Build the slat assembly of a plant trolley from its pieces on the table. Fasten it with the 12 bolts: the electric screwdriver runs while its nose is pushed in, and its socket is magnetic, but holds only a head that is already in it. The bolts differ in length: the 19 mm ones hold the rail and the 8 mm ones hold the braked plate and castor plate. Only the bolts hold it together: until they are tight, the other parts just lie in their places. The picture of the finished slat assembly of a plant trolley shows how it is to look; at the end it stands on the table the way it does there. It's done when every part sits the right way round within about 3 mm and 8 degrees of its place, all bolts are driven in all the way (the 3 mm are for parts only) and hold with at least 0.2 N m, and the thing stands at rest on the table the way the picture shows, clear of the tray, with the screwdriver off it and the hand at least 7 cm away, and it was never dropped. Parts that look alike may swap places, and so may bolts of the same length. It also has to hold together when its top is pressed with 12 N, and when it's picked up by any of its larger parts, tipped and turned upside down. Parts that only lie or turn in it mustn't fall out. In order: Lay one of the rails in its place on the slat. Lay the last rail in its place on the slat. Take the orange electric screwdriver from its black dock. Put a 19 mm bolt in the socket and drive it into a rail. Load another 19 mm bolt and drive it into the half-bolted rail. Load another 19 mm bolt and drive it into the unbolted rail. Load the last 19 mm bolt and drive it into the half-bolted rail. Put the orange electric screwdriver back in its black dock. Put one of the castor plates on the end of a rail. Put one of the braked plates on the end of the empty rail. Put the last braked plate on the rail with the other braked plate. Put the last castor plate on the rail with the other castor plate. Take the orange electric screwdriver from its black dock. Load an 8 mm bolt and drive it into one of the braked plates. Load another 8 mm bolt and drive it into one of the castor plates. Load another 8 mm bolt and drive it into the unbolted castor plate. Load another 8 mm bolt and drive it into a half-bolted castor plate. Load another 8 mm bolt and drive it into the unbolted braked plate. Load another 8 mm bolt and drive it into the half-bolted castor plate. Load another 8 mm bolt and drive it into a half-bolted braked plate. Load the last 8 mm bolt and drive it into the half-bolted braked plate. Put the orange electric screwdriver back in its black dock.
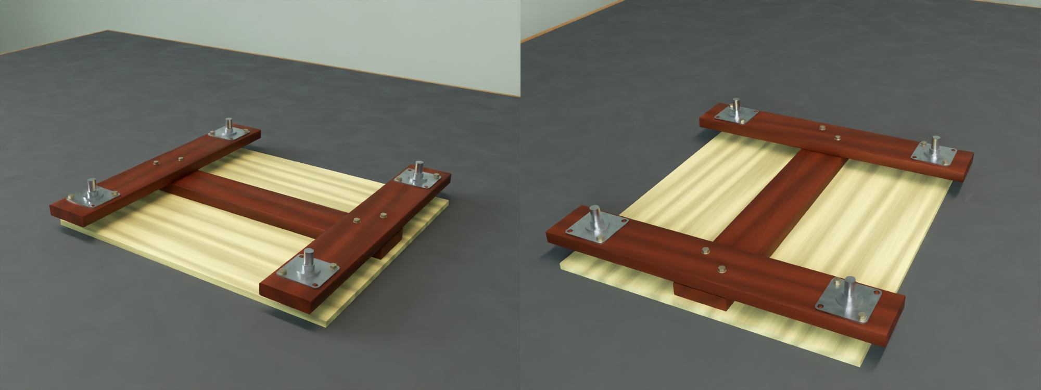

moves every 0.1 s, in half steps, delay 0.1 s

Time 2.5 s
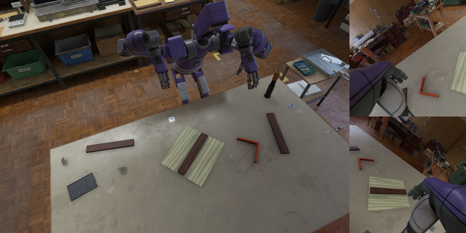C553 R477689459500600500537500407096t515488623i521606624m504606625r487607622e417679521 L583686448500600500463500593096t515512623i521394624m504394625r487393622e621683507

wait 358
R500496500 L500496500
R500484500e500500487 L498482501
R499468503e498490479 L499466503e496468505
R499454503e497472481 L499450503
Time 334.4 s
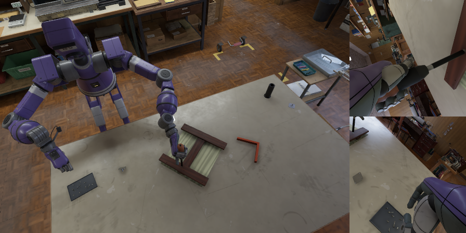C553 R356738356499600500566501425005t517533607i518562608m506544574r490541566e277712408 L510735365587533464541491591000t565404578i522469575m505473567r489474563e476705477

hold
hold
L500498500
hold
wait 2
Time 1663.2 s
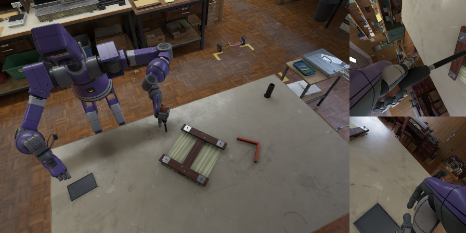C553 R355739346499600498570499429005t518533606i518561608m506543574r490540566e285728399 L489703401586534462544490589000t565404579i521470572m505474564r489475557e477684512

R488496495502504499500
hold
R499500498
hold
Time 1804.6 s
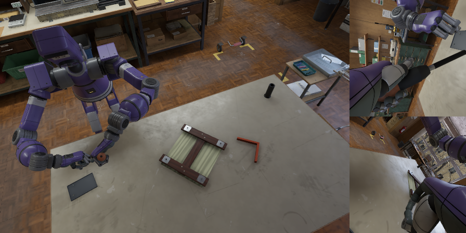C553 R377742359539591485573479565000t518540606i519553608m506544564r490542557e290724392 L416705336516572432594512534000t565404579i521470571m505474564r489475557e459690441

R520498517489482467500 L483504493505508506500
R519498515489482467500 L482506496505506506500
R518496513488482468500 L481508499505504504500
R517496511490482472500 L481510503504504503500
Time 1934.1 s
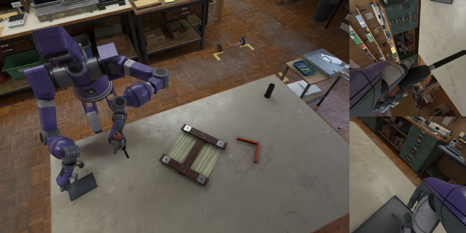C553 R350770342507599493433499426004t518533606i518561608m506543574r490540566e305746408 L438702358566533432573492568000t565404579i521470571m505475564r489475557e473690462

R511520490500478500500t500501499i500498499r500500499
R512522489500476500500t500504498i500496498m500500498r500500498
R512520489500476500500t500506497i501494497m500500497r500500497
R509516491500480500500t501505498i501496498m500500497r500500497
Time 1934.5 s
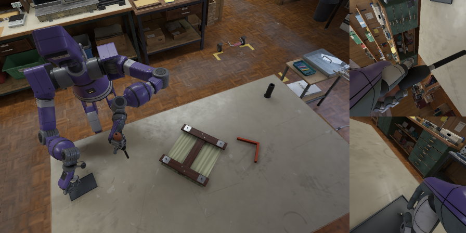C553 R351774340508600494443500418002t518535606i518559608m506543574r490540566e303746408 L438702358566533432573492568000t565404579i521470571m505475564r489475557e473690462

R506514495499484498500i501497499m500500497r500500497e486496499
R504514495499488498500t500502500i500498500m500500497r500500497
R503514496500494500500t499496503i499503502m500500502r500500503
R502516499m500500502
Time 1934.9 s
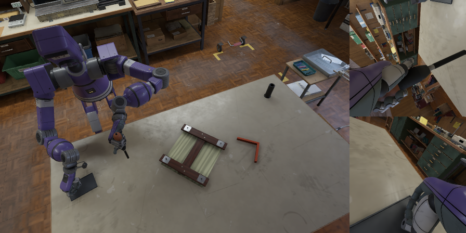C553 R353778338509600495456500410000t518540603i519554605m506543569r490540562e301746408 L438702358566533432573492568000t565404579i521470571m505475564r489475557e473690462

R500512500i499504502r500500504
R498508501m500500502
R498504501m500500502
Rm500500502
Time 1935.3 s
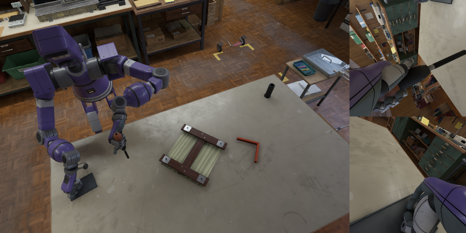C553 R353780338508600495457499410000t517536606i518558608m506543572r490540566e301746409 L438702358566533432573492568000t565404579i521470571m505475564r489475557e473690462

Rm500501502
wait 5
R500500500
R500502500
hold
hold
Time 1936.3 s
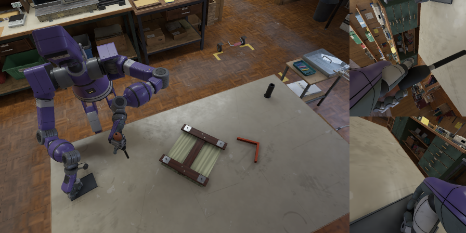C553 R353781338509600495457499410001t517536606i518559608m507544574r490540566e301746409 L438702358566533432573492568000t565404579i521470571m505475564r489475557e473690462

hold
R500502500
hold
R498502501
R496500502
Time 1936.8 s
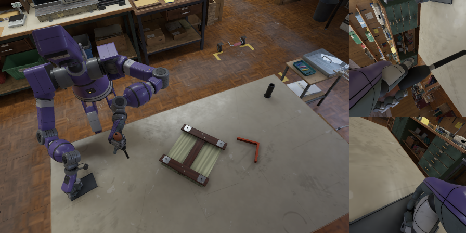C553 R353781338508600495457499410001t517536606i518559608m507544574r490540566e301747409 L438702358566533432573492568000t565404579i521470571m505475564r489475557e473690462

R495502503
Ri500499500
Rt500501500i500498500
Rt500504500i500495500
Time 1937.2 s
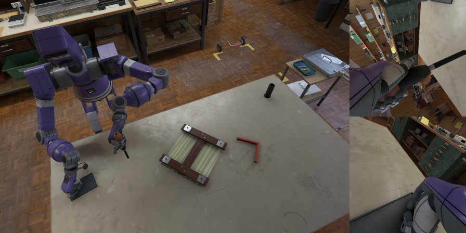C553 R353781339509600495457499410000t517536606i518558608m507544574r490540566e300747410 L438702358566533432573492568000t565404579i521470571m505475564r489475557e473690462

R500502500
Ri501495500
Rt500503500i500496500
Rt500503500
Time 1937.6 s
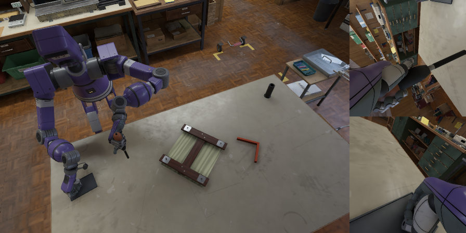C553 R353781339508600495457499410000t517539606i519553608m507544574r490540566e300747410 L438702358566533432573492568000t565404579i521470571m505475564r489475557e473690462

Rt500500499i500499499
Rt501502498i501497498m500500498r500501498
Rt501503497i501496497m500500497r500500497
Rm500500497e556542550
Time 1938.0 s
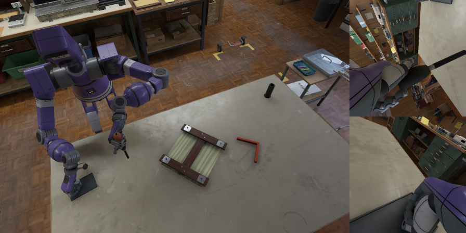C553 R353781339508600495457499410000t518540606i519553607m507544573r490540565e300747410 L438702358566533432573492568000t565404579i521470571m505475564r489475557e473690462

Rm500500497r500500497
Rm500500497r500500497
Rm500500497
R499498498t500503499m500500497r500500497
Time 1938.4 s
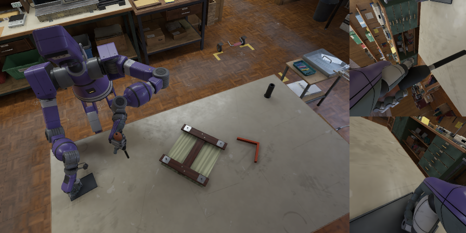C553 R353781339509600496457500410000t518539605i519552607m507544570r490540561e307752416 L439702358566533433573492568000t565404579i521470571m505475564r489475557e473690462

R500494500i500497499m500500497
R500486500m500500497r500501498
R500482500m500500497r500501498
R500476500r500501499
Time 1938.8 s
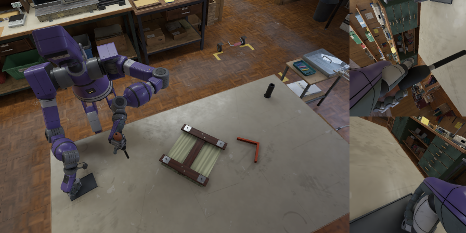C553 R353779339509600495457500410000t518539606i519552608m507544566r490541558e307752415 L438702358566533432573492568000t565404579i521470571m505475564r489475557e473690462

R500474500r500501499
R500478500
R501484502r500501500
hold
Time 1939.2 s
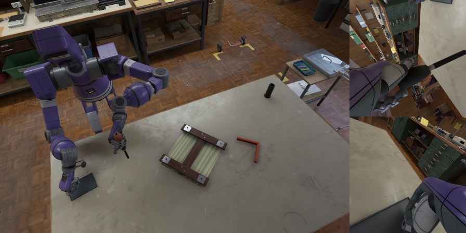C553 R353775339508600495457499410000t518539606i519552608m507544564r490542557e307751414 L438702358566533432573492568000t565404579i521470571m505475564r489475557e473690462

R500498500
hold
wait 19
Ri501497498
hold
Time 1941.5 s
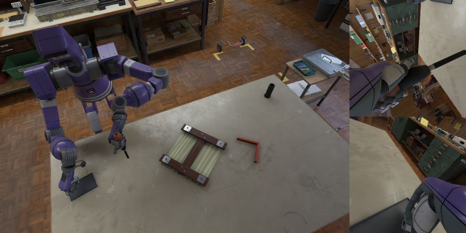C553 R353774339509600495457500410000t518539606i519552608m507544564r490542557e308751414 L438702358566533432573492568000t565404579i521470571m505475564r489475557e473690462

hold
hold
hold
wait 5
R500494500
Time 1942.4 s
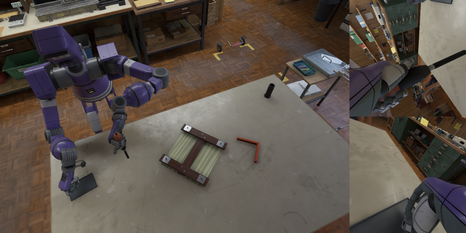C553 R353774339509600495457500410000t518539606i520552608m507544564r490542557e308751414 L438702358566533432573492568000t565404579i521470571m505475564r489475557e473690462

R500484500 L497500499503500501500
R503470501500494500500 L496500497
R505454502499488503500 L496498497502502504500
R507450505497480504500 L495498498
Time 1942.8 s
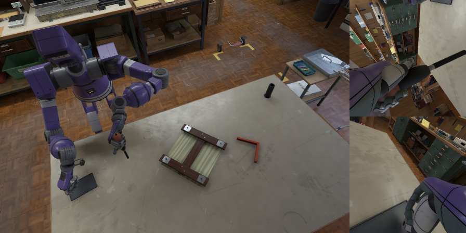C553 R353770339508600496460499409000t518539606i520552608m507544564r490542557e308750413 L438703358566534433573491567000t565404579i521470571m505475564r489475557e472690461

R512456510498470505500 L495498498502502504500
R515464510498464505500 L494498497504504503500
R513468511498462505500 L492498493505504504500
R514470513498462505500 L491498491504504507500
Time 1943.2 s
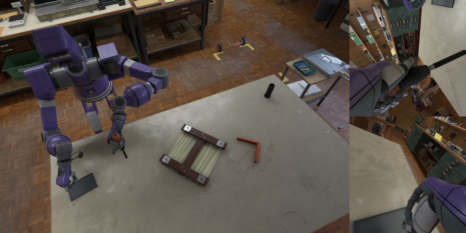C553 R356761341505600495481497402000t518539606i520552608m507544564r490542557e305748410 L437702357564536432575492566000t565404579i521470571m505475564r489475557e472690461

R515468512498462505500 L488498490504506507500
R517468511498464505500e482484482 L488500490505508506500
R517470511498464505500 L489500488506508508500
R517472511497462506500 L488500486506508508500
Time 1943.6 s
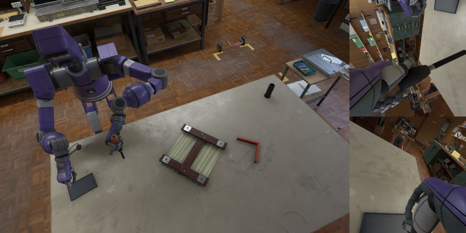C553 R359754343502600495508495400000t518539606i520552608m507544564r490542557e302745407 L434703355559541430578493562000t565404579i521470571m505475564r489475557e472689459

R515474512497462506500 L486500487506508508500
R515476512497462504500 L484500486507508510500
R513478511497462504500 L484500486507508510500
R513480511496462505500 L484500486507508510500
